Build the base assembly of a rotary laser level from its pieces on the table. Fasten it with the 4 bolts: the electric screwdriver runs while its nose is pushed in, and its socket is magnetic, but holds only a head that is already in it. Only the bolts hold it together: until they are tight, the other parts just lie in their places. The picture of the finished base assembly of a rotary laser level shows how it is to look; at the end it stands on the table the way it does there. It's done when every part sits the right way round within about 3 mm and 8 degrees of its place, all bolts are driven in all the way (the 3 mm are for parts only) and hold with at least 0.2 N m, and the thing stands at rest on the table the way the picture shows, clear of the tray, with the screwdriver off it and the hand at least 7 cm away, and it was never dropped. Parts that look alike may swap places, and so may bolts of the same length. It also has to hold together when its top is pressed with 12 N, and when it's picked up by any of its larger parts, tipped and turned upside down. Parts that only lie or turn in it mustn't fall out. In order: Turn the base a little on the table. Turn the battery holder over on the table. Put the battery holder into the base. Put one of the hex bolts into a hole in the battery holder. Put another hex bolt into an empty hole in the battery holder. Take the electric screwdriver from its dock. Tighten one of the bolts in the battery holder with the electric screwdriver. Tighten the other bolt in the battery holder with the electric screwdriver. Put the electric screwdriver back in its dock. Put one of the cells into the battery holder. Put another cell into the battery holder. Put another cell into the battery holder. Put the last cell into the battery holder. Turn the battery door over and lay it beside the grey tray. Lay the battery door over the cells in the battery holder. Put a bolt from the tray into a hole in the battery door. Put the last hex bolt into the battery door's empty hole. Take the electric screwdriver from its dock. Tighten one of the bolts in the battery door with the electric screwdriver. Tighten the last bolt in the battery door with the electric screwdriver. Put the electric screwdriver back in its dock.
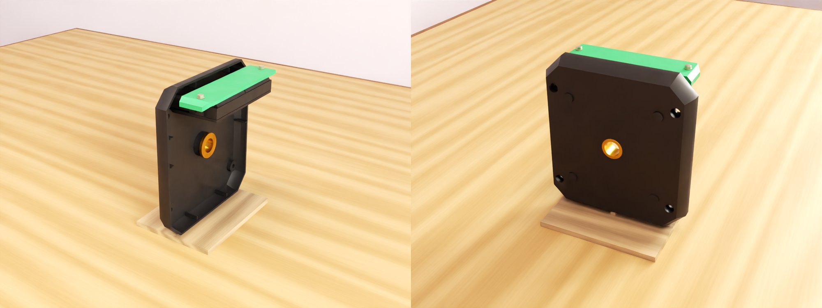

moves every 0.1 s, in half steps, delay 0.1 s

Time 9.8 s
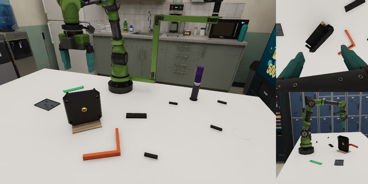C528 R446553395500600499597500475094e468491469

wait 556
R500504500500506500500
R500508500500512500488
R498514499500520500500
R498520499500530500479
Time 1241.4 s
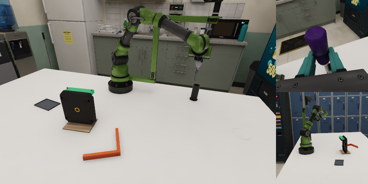C528 R583553454542546579589499454035e498503451

R411490442500536500500
R410490441500536500500
R411488439500536500500
R413486439502536501500
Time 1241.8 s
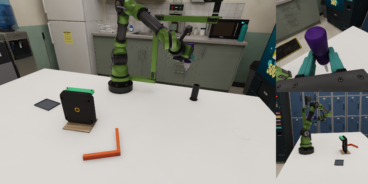C528 R562550440564546561570499428035e482493463

R412486438502538501500
R412488438499538502500
R411486439499536502500
R411486442500536500500
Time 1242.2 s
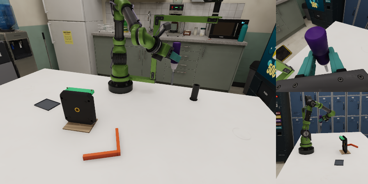C528 R542547426579547541546499411035e476490472

R410488441500536500500
R411488439500536500500
R408486440500536500500
R404484442500538500500
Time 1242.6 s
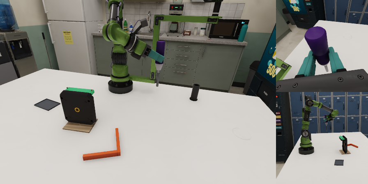C528 R523545414587547518521499402035e472489475

R402484448500538500500
R402484455500538500500
R399486463500538500500
R398484469499538502500
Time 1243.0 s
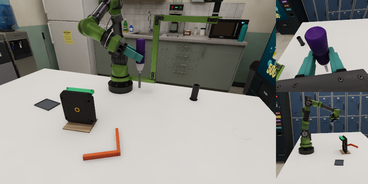C528 R504542404588547496495499400035e471489477

R395482477502538501500
R392482485502536501500
R390484491500536500500
R392488492500536500500
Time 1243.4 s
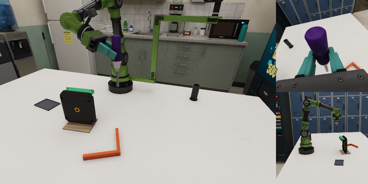C528 R481538399583548471468500405035e469488480

R402494494500534500500
R424504494499528502500
R450514495500518500500
R477524499500508500500
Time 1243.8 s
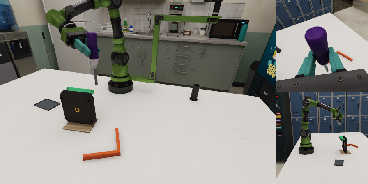C528 R458538397572548450444499417035e467488480

R493524500
R497514501
hold
hold
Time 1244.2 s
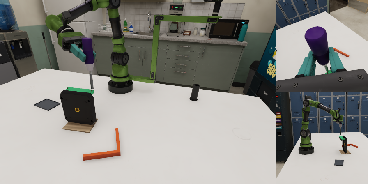C528 R456542397571548449442499418035e466489479

hold
hold
hold
hold
hold
hold
R500498500
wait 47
R495500504
R493500507
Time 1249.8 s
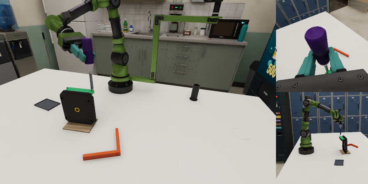C528 R456542397572548449443499418035e466489479

R493502507
R495504504
hold
R500500500
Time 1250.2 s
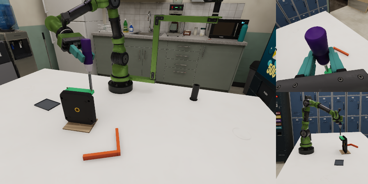C528 R455543398571548449442499418035e466489479

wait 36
R500500500
R500502500
R500504500
R500504500
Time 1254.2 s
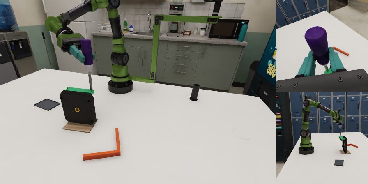C528 R455543398571548449443499418035e465489479

hold
R498502499
hold
hold
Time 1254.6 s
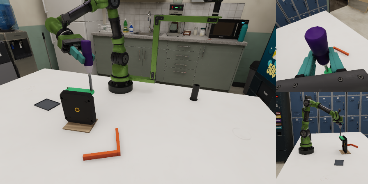C528 R455544398571548449443499418035e465489479

R500500500498500499500
hold
R501502503
R499500502
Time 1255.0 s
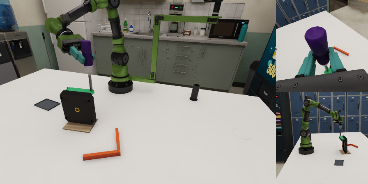C528 R455544398572548449443499418035e465489479

hold
R498500499
R498500499
R499500497
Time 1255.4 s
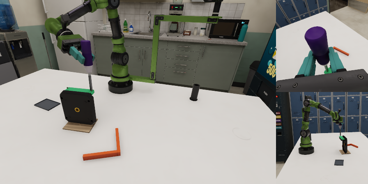C528 R455544398572547449443499418035e465489479

hold
R502500497
R503500499
hold
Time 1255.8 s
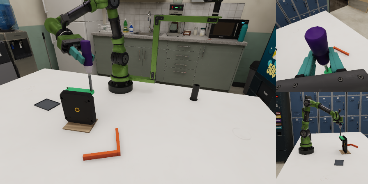C528 R455544398572548449443499418035e465489478

R502498501
R501498503
hold
R497498501
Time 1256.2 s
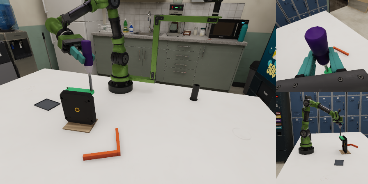C528 R455544399571548449442499418035e465489479

R498500499
hold
hold
hold
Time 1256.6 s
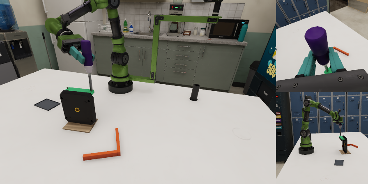C528 R455544398572548449443499418035e465489479

hold
hold
hold
hold
hold
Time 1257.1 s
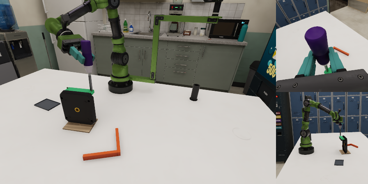C528 R455544398572548449443499418035e465489479

hold
R498504499
R498508499
R498508499
R498508499
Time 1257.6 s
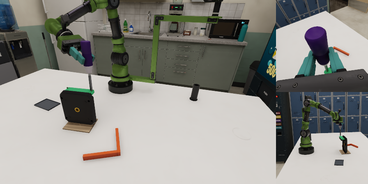C528 R455545398572547449443499418035e465489478

R501508498
R501508498
R500508500
hold
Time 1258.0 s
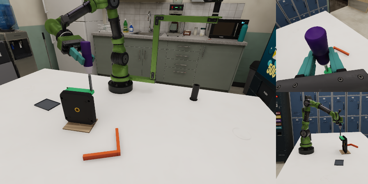C528 R455545398572547449443500418035e465489478

hold
R499508497
hold
R498508499
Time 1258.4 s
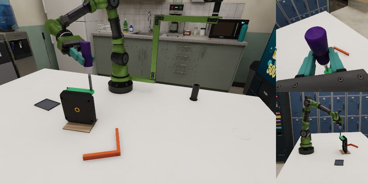C528 R455545398572547449443500418035e465489478

hold
hold
hold
hold
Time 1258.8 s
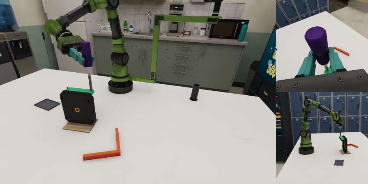C528 R454545398572547449443500418035e465489478

R499508497
hold
R500508500
R500508500
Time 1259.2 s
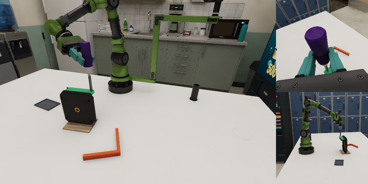C528 R454545398572547449443500418035e464489477

hold
hold
hold
hold
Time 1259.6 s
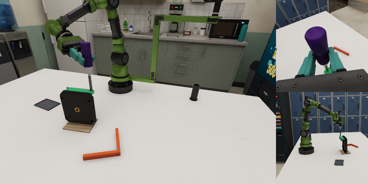C528 R455545398572547449443500418035e465489478

hold
hold
R498508499
R497508501
